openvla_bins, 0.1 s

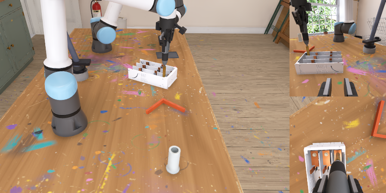R 106 -248 1163, 0 82 57, -51 49 -71, 32. L 128 -442 1523, -50 66 -56, -86 -29 42, 20. Camera 1437, 0 -83 -56

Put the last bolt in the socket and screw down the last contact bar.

128 128 128 128 128 128 67 128 128 128 128 128 128 60
